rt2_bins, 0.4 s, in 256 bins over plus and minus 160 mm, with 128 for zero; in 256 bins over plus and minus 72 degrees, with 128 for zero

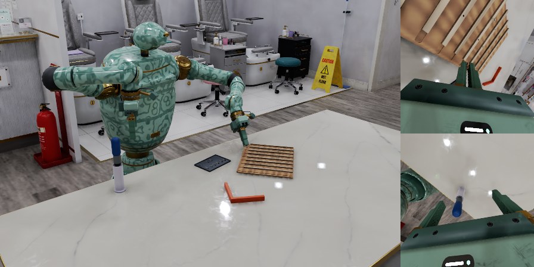R 465 -361 281, 0 0 -100, 76 -65 0, 110. L 553 218 67, 58 -26 -77, 67 -38 63, 6. Base. Camera 1573 -1183 816, -63 68 -38, 73 68 0

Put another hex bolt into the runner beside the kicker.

0 128 128 128 128 128 128 0 154 193 130 90 158 167 255 128 128 128
